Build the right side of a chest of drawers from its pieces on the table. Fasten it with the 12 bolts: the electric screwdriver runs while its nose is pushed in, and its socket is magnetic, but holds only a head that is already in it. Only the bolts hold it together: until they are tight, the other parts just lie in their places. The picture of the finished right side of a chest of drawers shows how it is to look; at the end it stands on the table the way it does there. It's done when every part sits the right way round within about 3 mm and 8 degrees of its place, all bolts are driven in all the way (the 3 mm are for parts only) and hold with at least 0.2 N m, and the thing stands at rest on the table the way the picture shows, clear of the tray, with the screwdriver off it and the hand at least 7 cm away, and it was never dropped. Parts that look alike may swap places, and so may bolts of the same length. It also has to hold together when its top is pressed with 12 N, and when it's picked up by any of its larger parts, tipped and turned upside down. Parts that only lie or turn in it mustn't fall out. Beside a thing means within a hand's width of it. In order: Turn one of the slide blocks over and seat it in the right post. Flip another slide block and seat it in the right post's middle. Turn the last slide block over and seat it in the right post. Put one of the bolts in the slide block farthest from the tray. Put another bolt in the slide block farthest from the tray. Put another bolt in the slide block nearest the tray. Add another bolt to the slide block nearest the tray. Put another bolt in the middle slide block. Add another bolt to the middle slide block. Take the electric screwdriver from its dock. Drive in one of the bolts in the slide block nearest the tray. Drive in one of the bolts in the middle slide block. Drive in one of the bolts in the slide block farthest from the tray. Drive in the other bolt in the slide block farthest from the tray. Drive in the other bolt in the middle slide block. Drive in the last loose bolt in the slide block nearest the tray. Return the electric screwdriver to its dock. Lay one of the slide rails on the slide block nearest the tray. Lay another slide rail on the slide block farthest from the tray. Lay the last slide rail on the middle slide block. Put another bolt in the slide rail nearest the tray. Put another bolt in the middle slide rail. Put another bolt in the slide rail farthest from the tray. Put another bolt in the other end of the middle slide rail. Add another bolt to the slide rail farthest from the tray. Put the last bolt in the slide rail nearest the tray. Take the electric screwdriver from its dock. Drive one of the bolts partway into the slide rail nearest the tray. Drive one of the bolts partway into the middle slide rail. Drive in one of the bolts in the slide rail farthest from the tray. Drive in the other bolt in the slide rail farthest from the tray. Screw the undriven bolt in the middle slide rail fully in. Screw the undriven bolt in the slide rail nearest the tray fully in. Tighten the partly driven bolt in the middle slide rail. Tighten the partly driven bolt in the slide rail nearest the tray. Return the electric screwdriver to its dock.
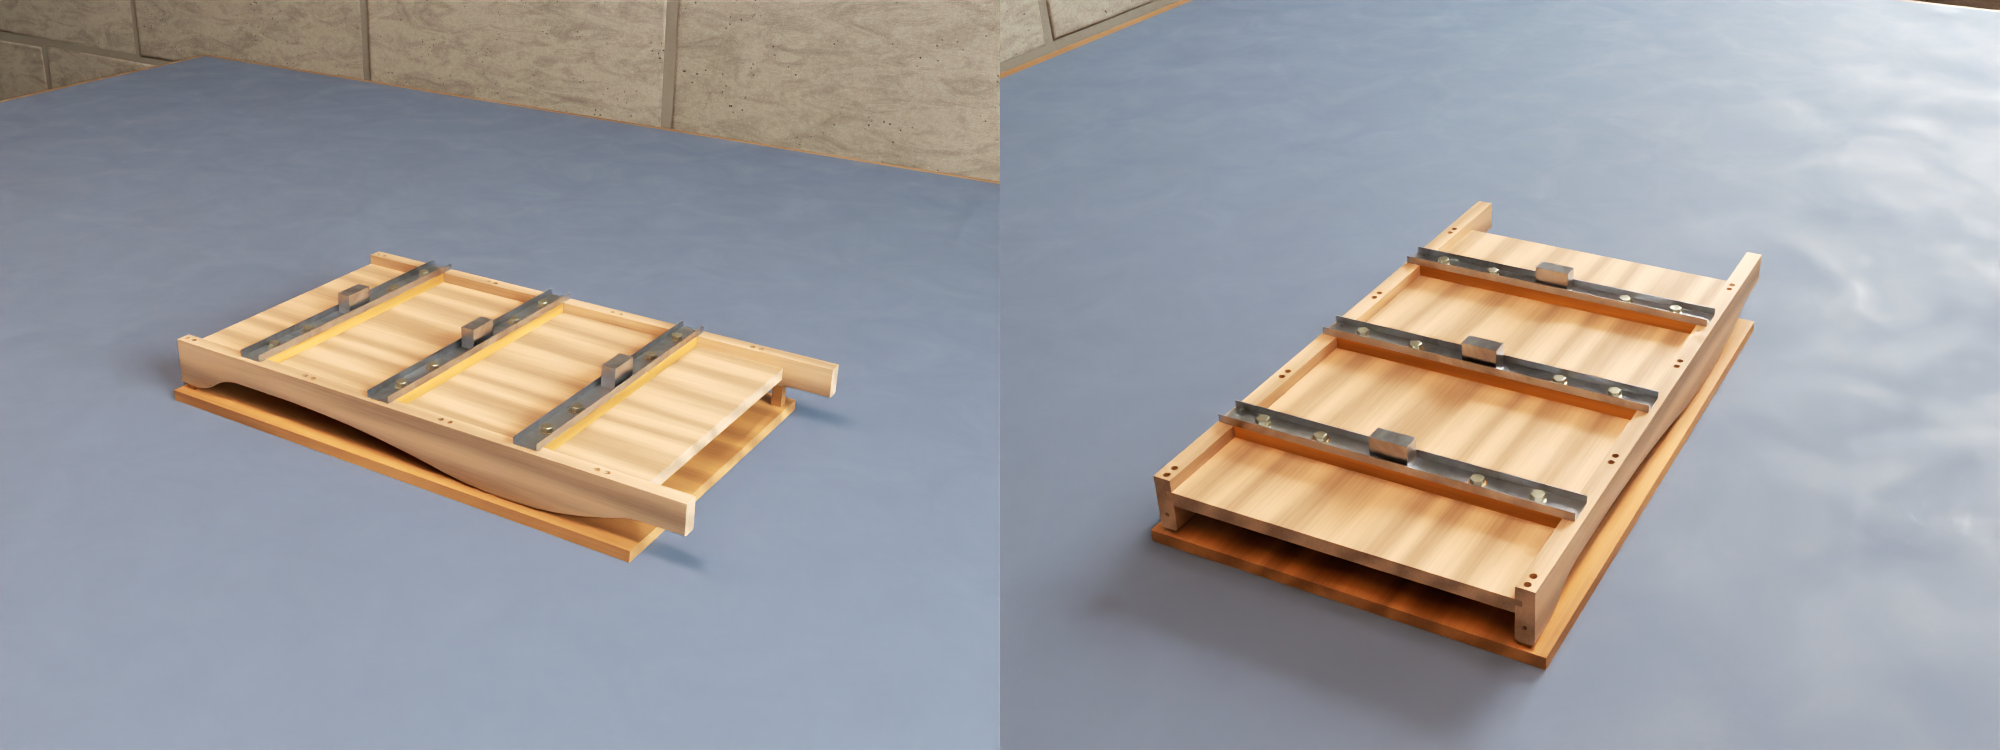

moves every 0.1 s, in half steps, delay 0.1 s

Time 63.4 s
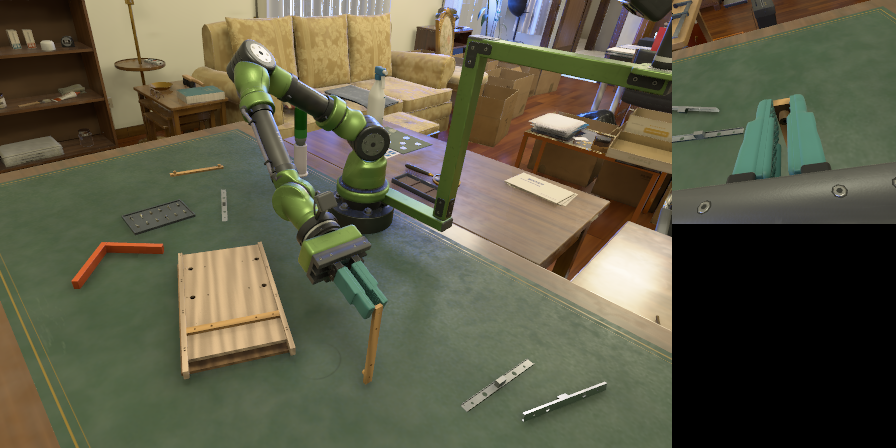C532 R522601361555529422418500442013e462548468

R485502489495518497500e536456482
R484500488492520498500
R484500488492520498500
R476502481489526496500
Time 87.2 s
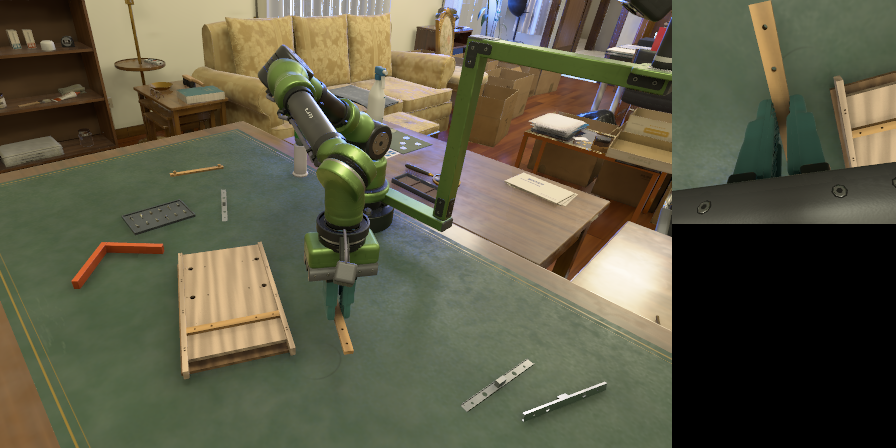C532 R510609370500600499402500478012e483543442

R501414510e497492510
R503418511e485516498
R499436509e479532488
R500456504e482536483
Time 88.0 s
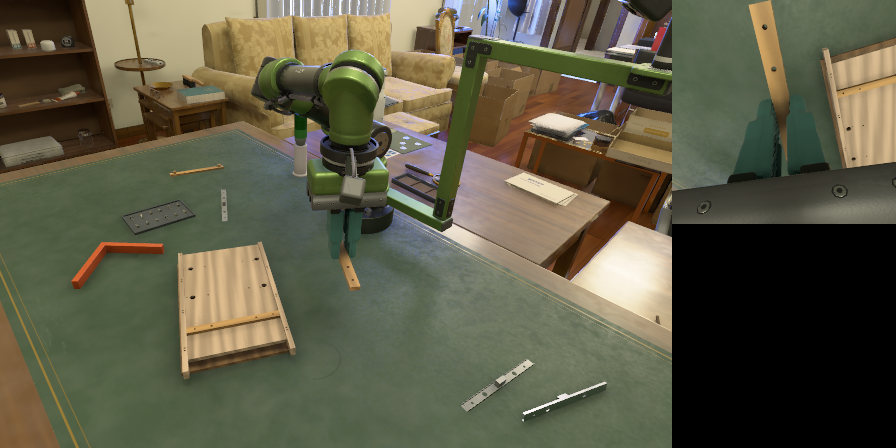C532 R510586373500600500402500478012e479547442

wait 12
R501500498
R500502496499502502500
R503506488495504504500
R504510477490506506500e511492497
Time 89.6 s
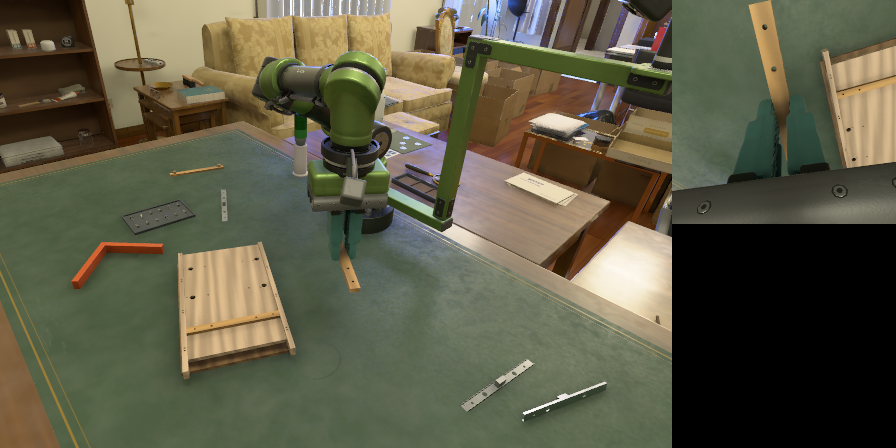C532 R510586372499600499402499479012e480547441

R505514464484506511500e519486495
R506516450478506517500e527484490
R503514435472506523500e536480486
R499510418467504529500e546478485
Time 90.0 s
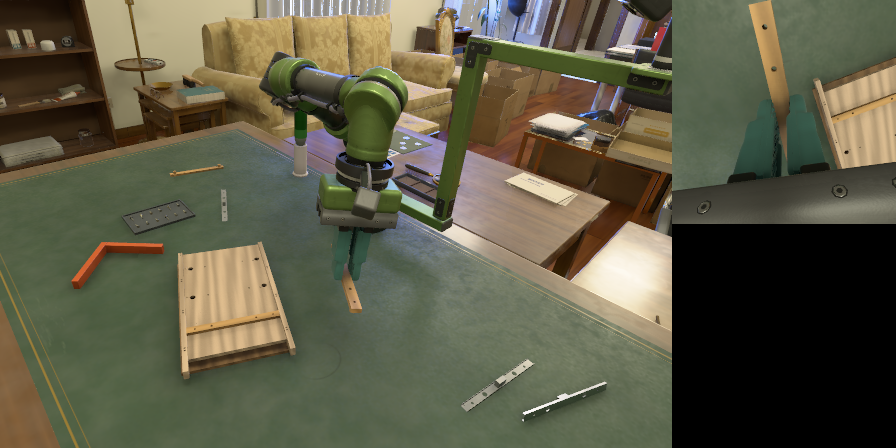C532 R511590363489598487402487485012e483545440

R500498405459496534500e551478484
R501484399454486535500e548478489
R504472403453478533500e542478495
R510462411455472529500e535478500
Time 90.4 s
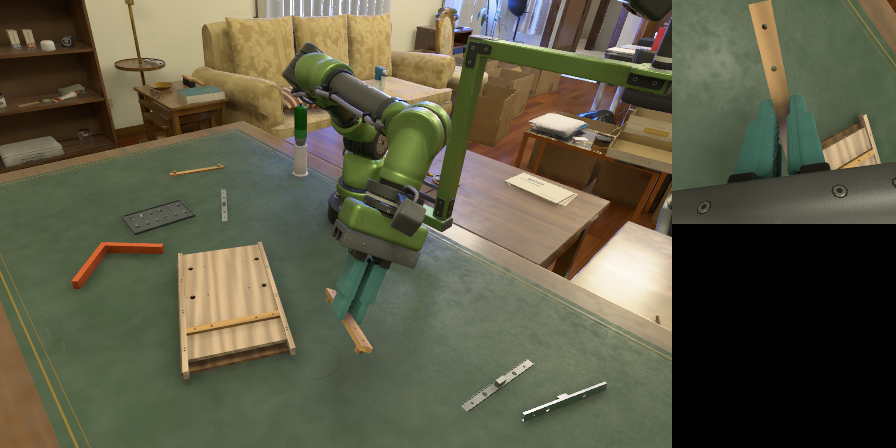C532 R511589342467584457410459488012e494541436

R518456422460470525500e527480505
R522456434463470520500e521482508
R527458446468470516500e516484509
R527462458474472513500e511484509
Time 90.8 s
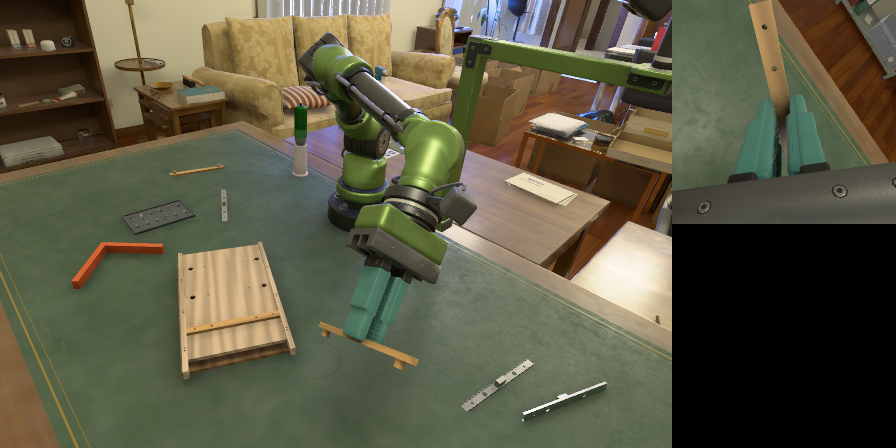C532 R515580326467562429421440485012e501537437

R528468468479476508500
R523474476484480504500e507490509
R515482486489486503500
R509490493495492501500
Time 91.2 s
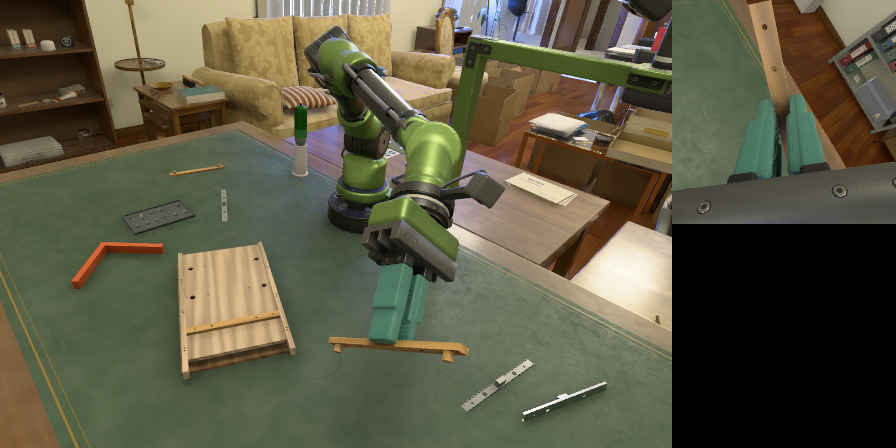C532 R520574320476550417427434481012e503534438

R504496498
hold
hold
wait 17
R504498498499498502500
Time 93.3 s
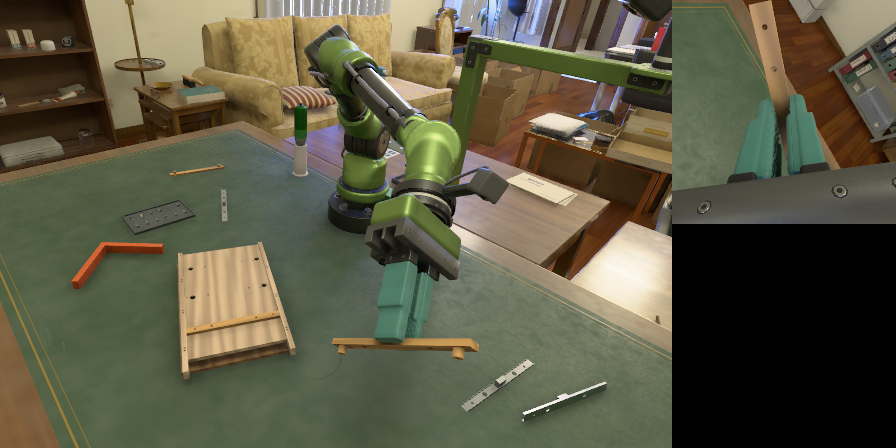C532 R521572319479548415429433480012e503534439

R514490492495490509500e511494502
R529478482493478517500e521490503
R544466480491468523500e527486505
R552464482487464527500e530482508
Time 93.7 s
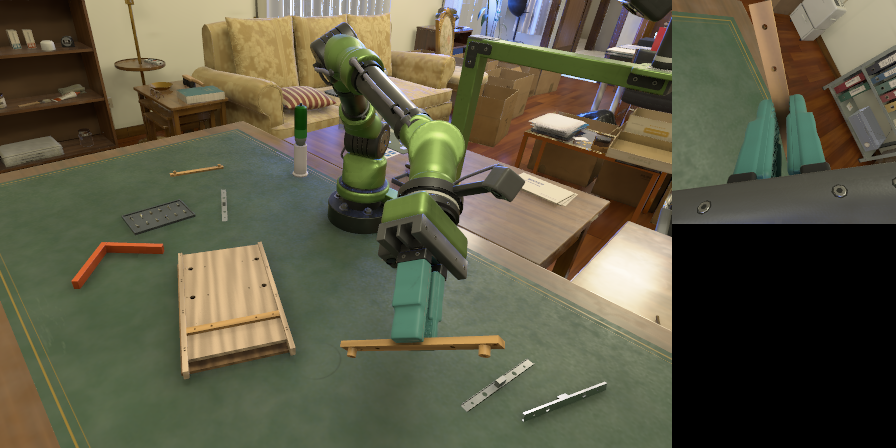C532 R525570317483544412435428477012e505533439

R554466487485462526500e530480513
R550474494485464521500e525484512
R538482499488474516500
R525490501492484509500e504494505
